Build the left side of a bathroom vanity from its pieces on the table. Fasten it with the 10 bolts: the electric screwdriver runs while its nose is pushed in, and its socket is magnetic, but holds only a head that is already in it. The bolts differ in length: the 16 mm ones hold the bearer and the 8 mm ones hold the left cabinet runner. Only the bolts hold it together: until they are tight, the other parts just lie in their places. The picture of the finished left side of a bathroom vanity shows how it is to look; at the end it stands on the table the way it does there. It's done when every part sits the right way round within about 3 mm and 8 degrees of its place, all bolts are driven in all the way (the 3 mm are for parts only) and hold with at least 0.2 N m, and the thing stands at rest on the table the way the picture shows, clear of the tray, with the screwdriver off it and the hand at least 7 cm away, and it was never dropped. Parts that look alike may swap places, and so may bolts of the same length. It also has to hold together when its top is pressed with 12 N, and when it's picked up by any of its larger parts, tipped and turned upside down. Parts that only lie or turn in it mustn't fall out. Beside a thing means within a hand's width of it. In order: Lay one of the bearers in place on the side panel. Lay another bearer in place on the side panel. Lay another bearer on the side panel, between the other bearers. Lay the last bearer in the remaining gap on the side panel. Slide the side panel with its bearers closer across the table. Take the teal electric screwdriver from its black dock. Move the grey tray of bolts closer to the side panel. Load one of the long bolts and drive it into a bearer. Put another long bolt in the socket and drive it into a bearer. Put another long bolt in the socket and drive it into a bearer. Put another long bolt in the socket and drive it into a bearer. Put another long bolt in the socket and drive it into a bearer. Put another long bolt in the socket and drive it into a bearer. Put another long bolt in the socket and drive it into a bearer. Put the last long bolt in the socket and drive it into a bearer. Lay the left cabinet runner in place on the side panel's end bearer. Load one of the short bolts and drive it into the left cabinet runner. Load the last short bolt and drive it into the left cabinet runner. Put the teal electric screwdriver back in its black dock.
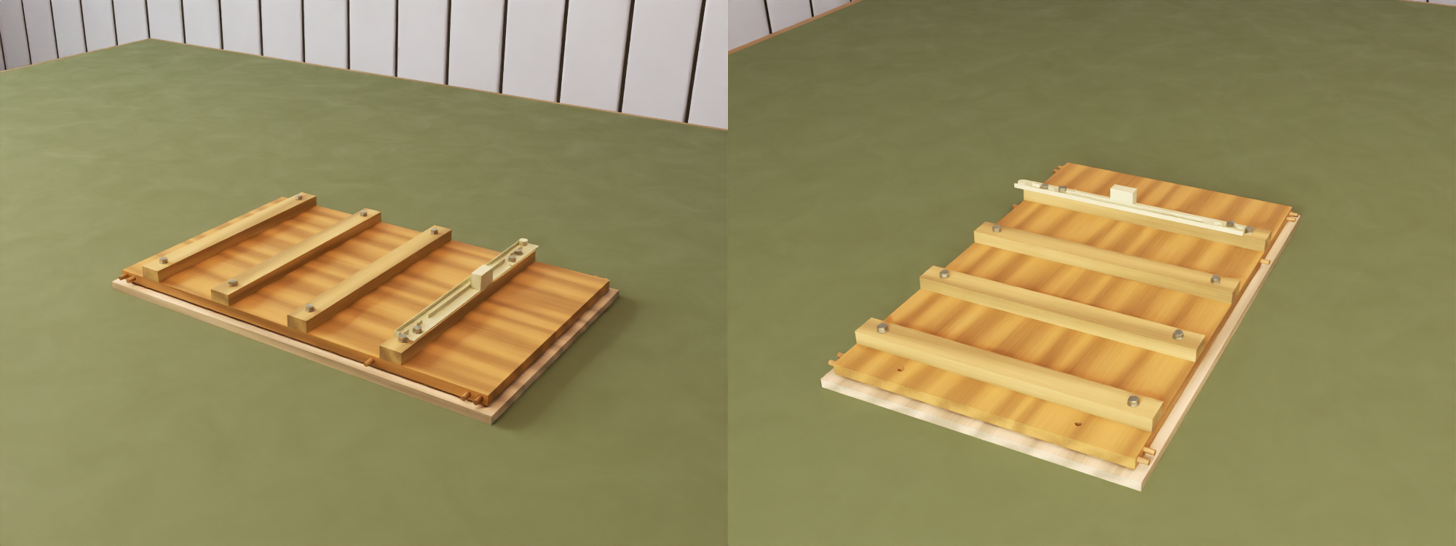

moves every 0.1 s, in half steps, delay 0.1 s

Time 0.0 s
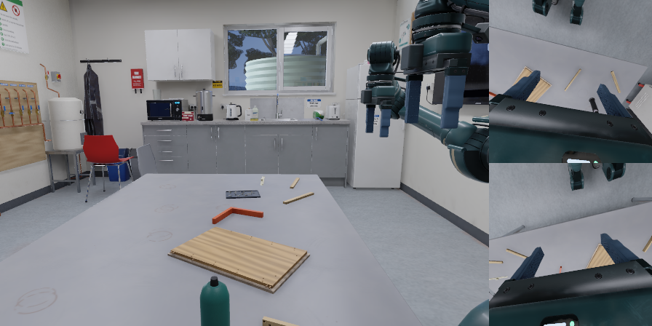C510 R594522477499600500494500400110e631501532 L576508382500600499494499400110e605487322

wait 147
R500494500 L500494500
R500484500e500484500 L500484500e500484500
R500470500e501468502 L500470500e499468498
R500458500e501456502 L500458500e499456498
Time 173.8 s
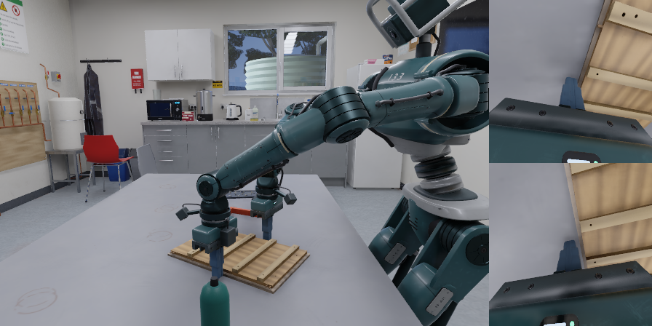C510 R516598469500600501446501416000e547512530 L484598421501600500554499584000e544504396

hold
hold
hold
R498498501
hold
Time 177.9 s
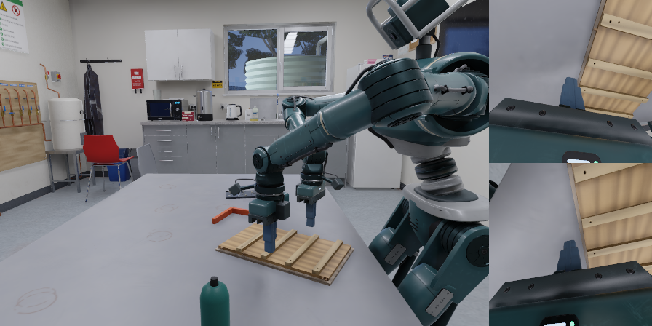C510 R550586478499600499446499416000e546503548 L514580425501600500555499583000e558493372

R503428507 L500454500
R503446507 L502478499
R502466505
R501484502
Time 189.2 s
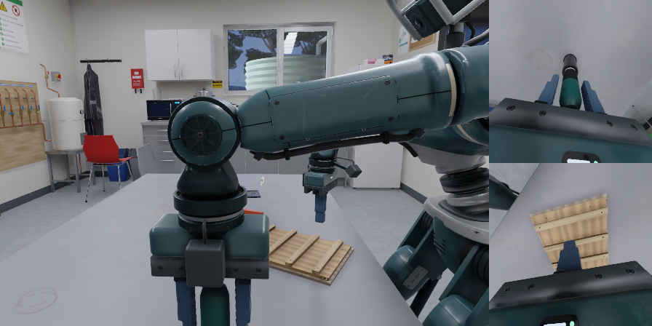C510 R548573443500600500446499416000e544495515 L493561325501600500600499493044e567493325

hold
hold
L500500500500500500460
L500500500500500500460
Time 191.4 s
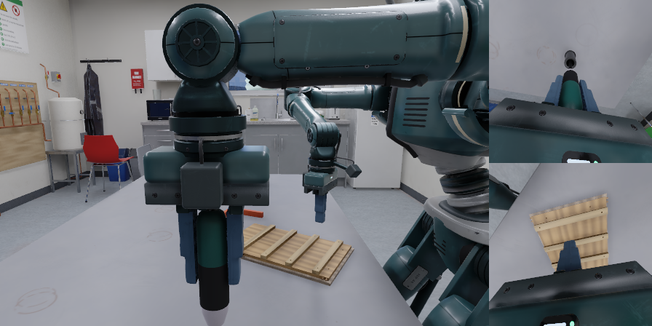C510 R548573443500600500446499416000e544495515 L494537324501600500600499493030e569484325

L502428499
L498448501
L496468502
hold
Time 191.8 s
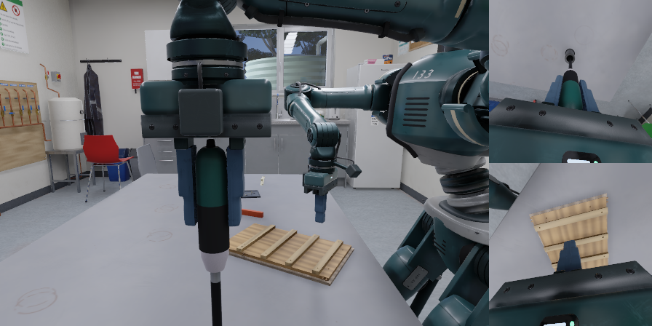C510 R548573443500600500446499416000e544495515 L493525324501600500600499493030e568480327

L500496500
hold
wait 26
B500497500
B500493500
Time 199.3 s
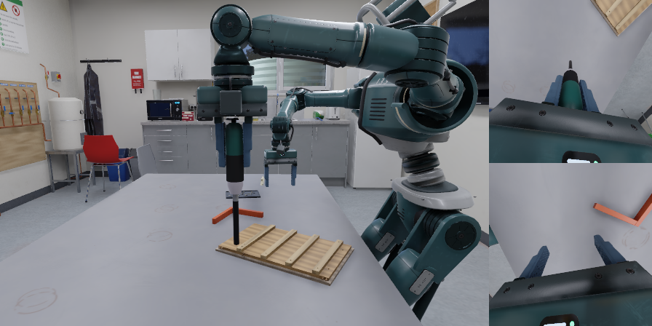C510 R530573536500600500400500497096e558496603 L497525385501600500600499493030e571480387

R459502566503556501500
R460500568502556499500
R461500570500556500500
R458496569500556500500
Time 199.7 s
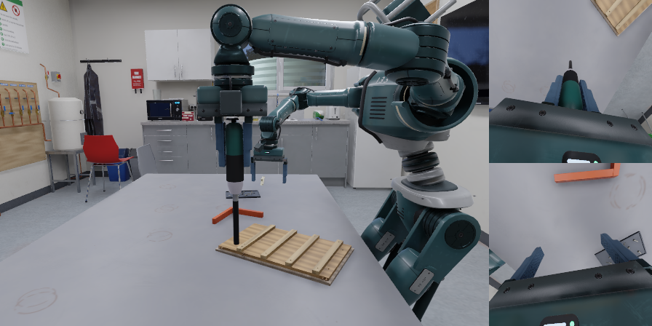C510 R521573550501600500408500539110e563495610 L497525384501600500600499493030e571480387

R458496569500556500500
R456498569501556502500
R454500570501556502500
R454500570500556500500
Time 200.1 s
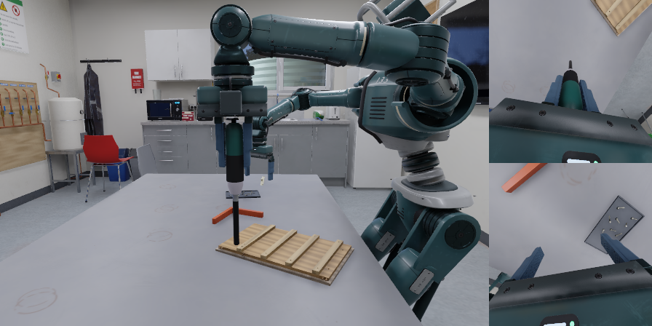C510 R511573565500600500433500574110e566496613 L497525385501600500600499493030e571480387

R454502570500554500500
R457504567502554499500
R458506562502554499500e492502491
R462506552501546502500
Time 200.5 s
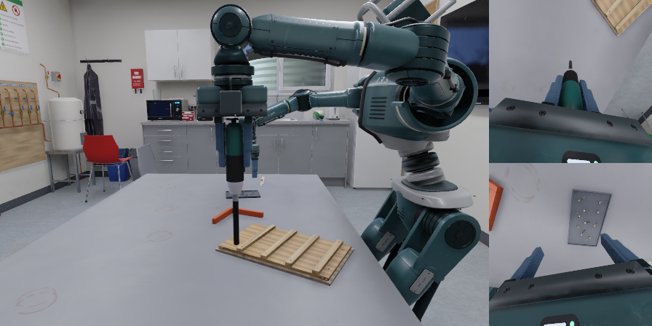C510 R502573580501600500469500595110e565497613 L497525385501600500600499493030e571480387

R470500537501534502500
R482498523501520502500
R491498510500508500500
R499500503500502500500
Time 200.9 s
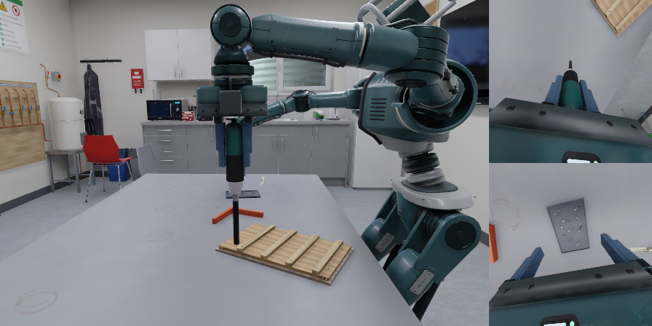C510 R496574587500600500491500600110e564498611 L497525385501600500600499493030e571480387

hold
R500500500
hold
hold
hold
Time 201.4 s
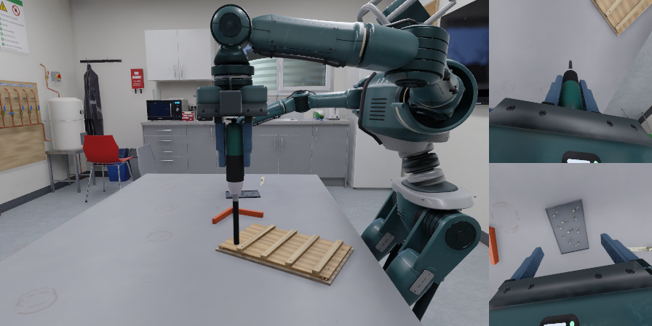C510 R496574587500600500491500600110e564498611 L497525385501600500600499493030e571480387

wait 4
R502510499
R504526498
R504552500
R504574500
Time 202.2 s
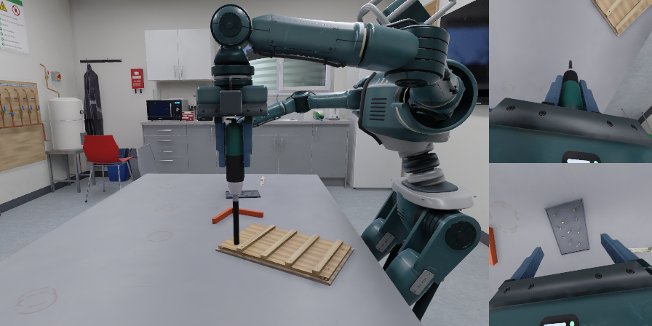C510 R496578587500600500491500600110e564501611 L497525385501600500600499493030e571480387

R504578500
R504568498
R504550498501498502500
R504536498
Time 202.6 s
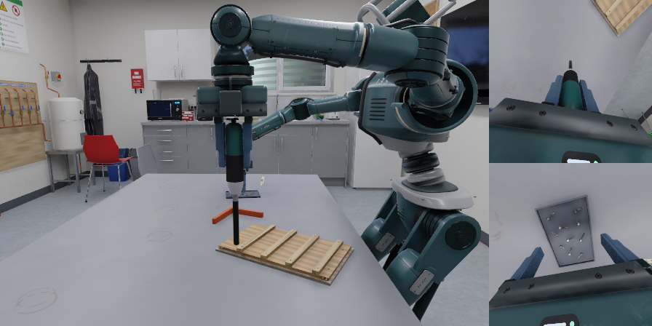C510 R497593587501600500491500600110e562508608 L497525385501600500600499493030e571480387

R502524499
R500514500
hold
hold
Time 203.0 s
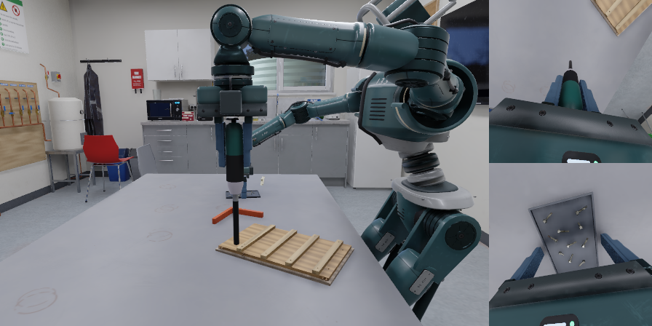C510 R497598587500600500490500600110e562510607 L497525385501600500600499493030e571480387

R500500500500500500478
hold
hold
hold
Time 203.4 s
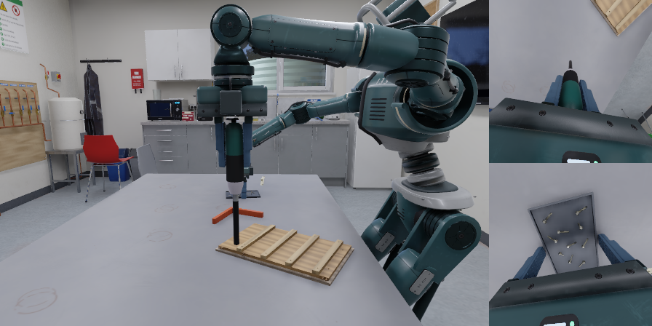C510 R497598587500600500490500600096e562510607 L497525385501600500600499493030e571480387

hold
hold
hold
R502500499500500500490
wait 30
R502498499
R502496499
R502492499
R502484499
R502474499
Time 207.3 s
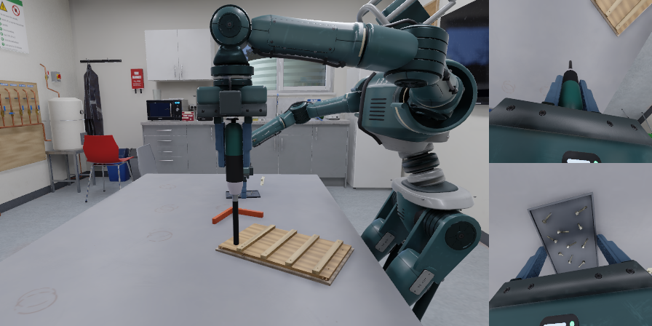C510 R498598587500600500490500600096e562510607 L497525385501600500600499493030e571480387

R497462499
R499454498
R504456498
R515464500
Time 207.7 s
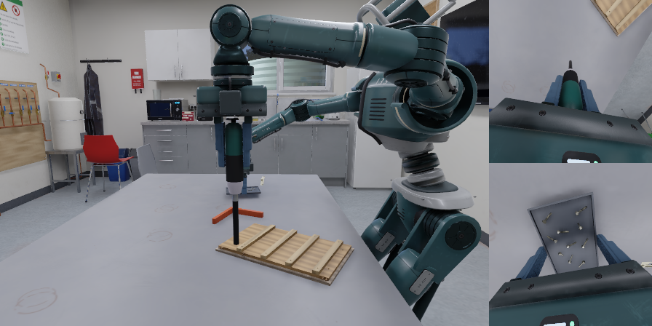C510 R498591586500600500490500600096e564506610 L497525385501600500600499493030e571480387

R528474503
R541480504e524478531
R555484502
R563486499
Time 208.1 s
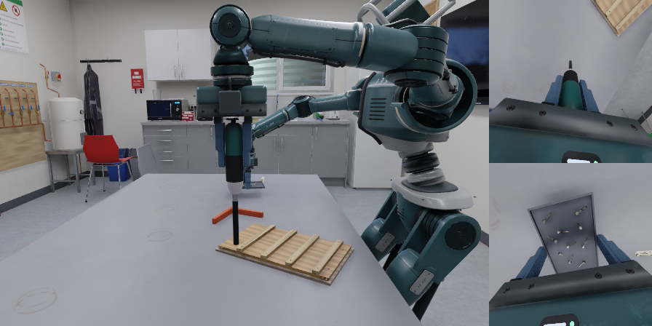C510 R505587587500600500490500600096e569501617 L496525385501600500600499493030e571479387

R571494497
R571496497
R569496498
R563494499
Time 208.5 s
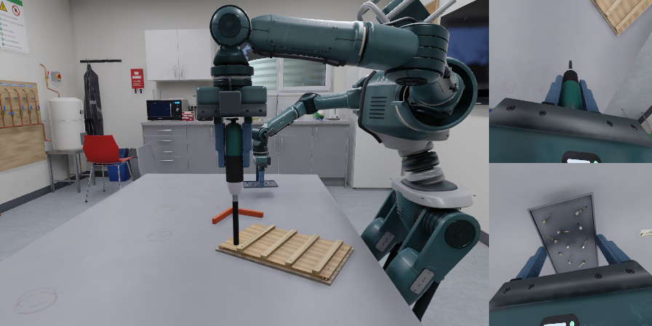C510 R520587587500600500490500600096e579500625 L497525385501600500600499493030e571480387

R556492499
R546494500
R530494500
R518494501
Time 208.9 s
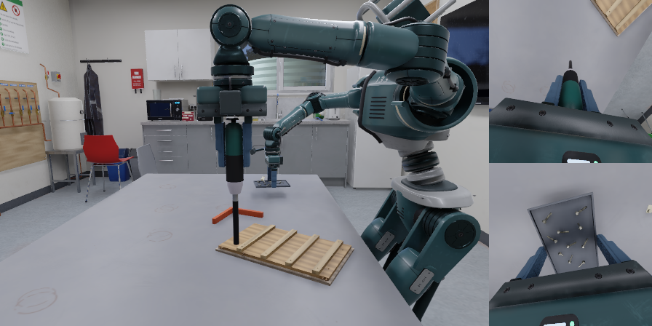C510 R531586587500600500490500600096e585499629 L497525385501600500600499493030e571480387

R509494500
hold
hold
hold
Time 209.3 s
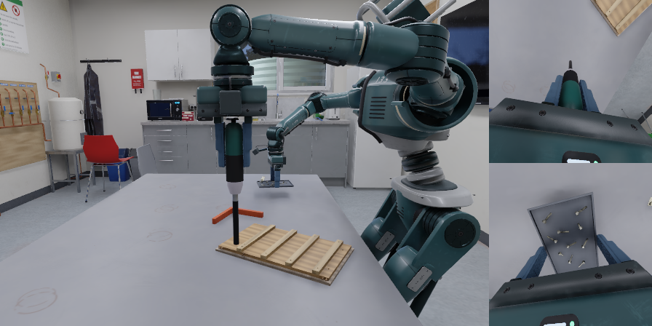C510 R532586587500600500490500600096e586499629 L497525385501600500600499493030e571480387

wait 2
B497504500
B491512500
B485520499
B480526499
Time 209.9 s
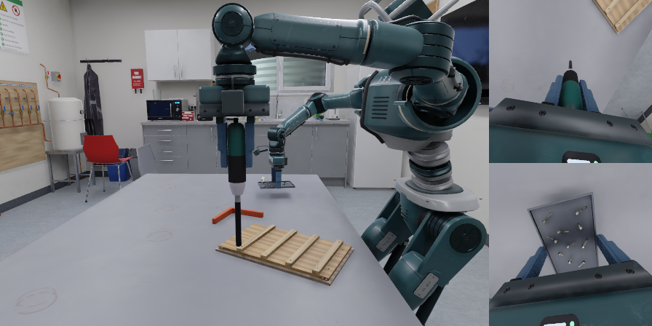C510 R536587582500600500491500600096e589499625 L499525380501600499600499493030e574480382

B477530499
B477531500
B478529500
B481525499
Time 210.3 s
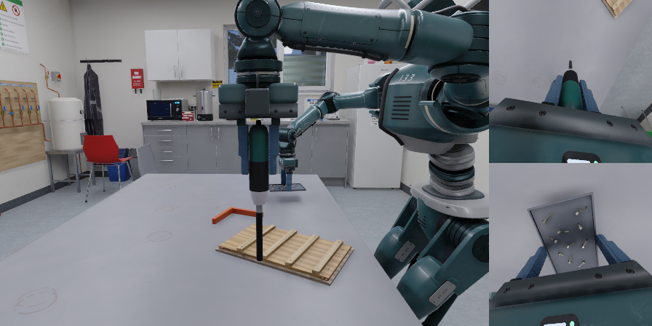C510 R545586568500600500491500600096e598499611 L509525366501600500600499493030e583480368

B486519499
B492511500
hold
hold
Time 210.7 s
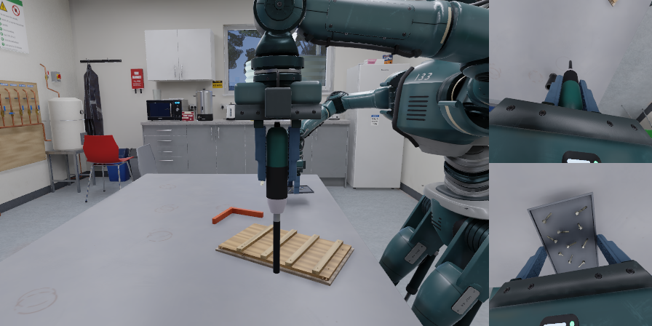C510 R549586563500600500491500600096e603499605 L512525360501600500600499493030e587480362

hold
hold
hold
hold
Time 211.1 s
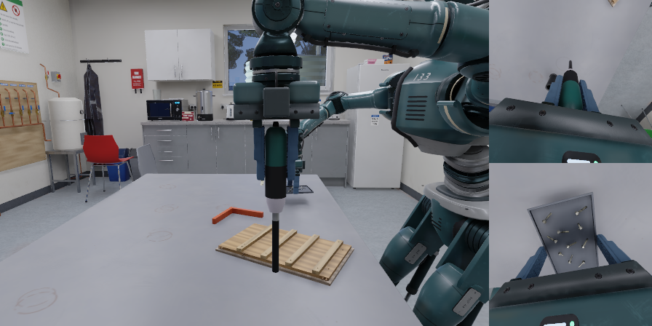C510 R549586563500600500491500600096e602499606 L512525361501600500600499493030e587480363

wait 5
R502496499
R502498499
R503504501
R500510500
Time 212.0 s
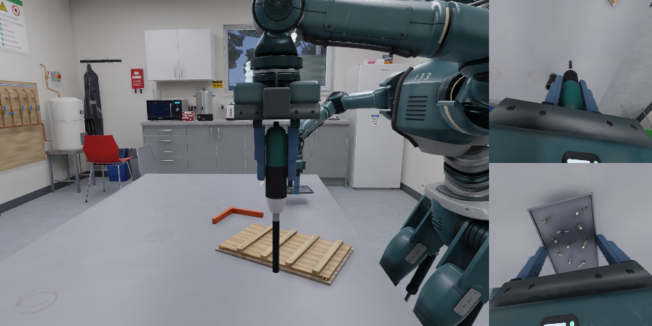C510 R549587563500600500491500600096e602500605 L512525361501600500600499493030e587480363

R500516500
R500518500
R503520501
R500520500
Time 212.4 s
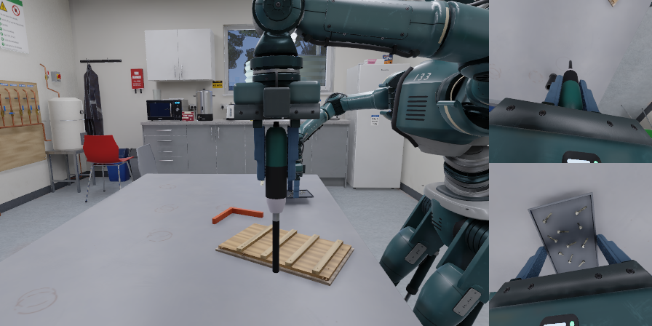C510 R549592563500600500491500600096e601502605 L512525361501600500600499493030e587480363

R502520499
R502514499
R502508499
R500502500
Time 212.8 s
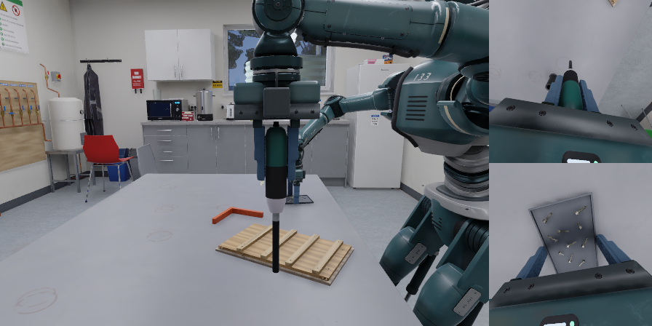C510 R549597563500600500491500600096e600504604 L512525361501600500600499493030e587480363

R500500500
hold
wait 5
R500506500500500500514
hold
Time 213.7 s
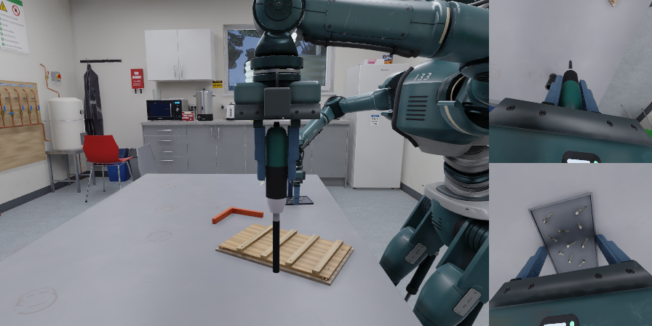C510 R549597563500600500491500600096e600504604 L512525361501600500600499493030e587480363

hold
hold
hold
hold
hold
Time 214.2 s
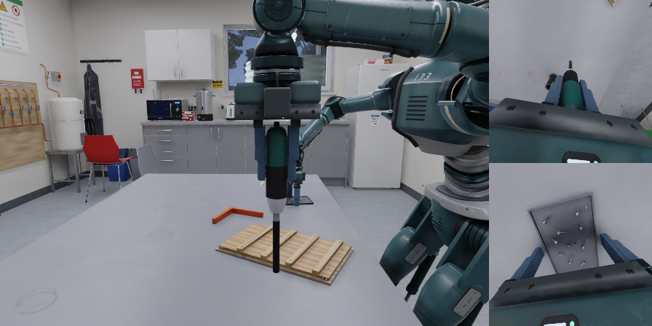C510 R549598563500600500491500600110e600504603 L512525361501600500600499493030e587480363

R500498500
R500496500
R498486501
R499472503
R497452503
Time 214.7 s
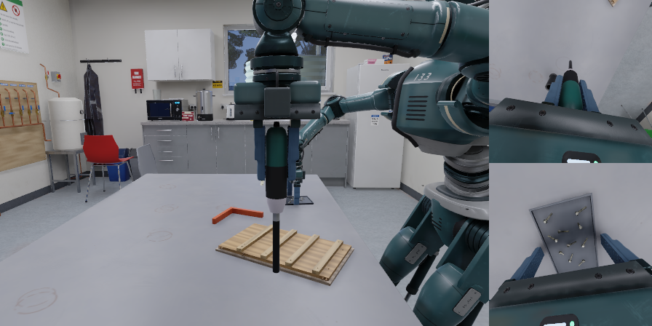C510 R549595563500600500491500600110e601503604 L512525361501600500600499493030e587480363

R497436503
R495424502
R492418501e510466509
R491428500
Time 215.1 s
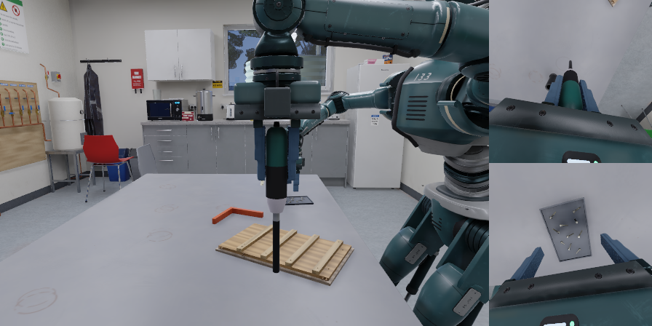C510 R547579564500600500491500600110e604497606 L512525361501600500600499493030e587480363

R493450499
R496474500
R498490501
hold
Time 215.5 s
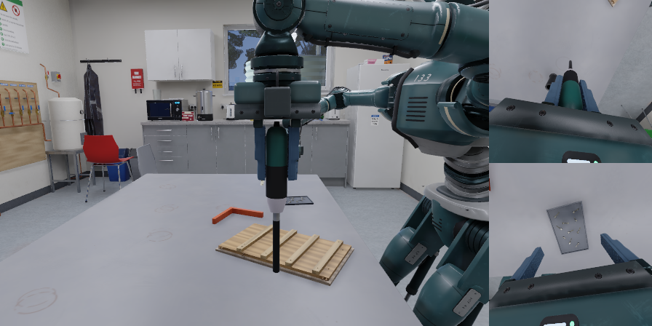C510 R546572564500600500491500600110e604495607 L512525361501600500600499493030e587480363

R500500500
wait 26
R500502500500498500460
R499506498500492500460
R497510499500480500460
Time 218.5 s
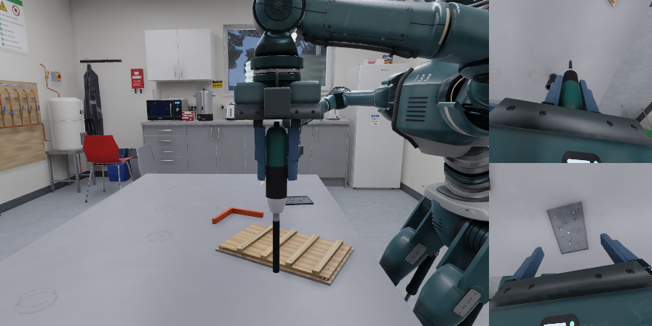C510 R546572564500600500488500599100e604495607 L512525361501600500600499493030e587480363

R496518500500464500460
R494524501500450500460
R496530500500442500460
R496532500500438500460
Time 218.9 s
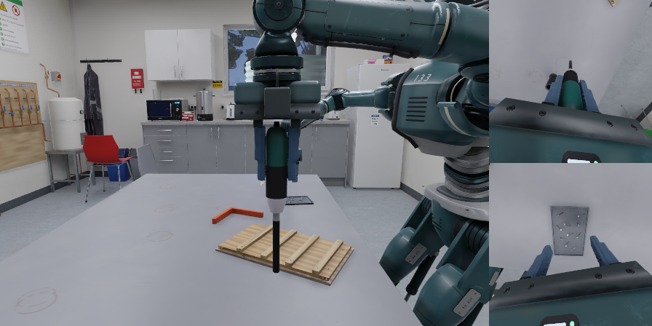C510 R545577563500600500455500589064e602497606 L512525361501600500600499493030e587480363

R495530498500436500460e488504492
R493530499500436500460
R495532498498436501463
R497534499500438500500
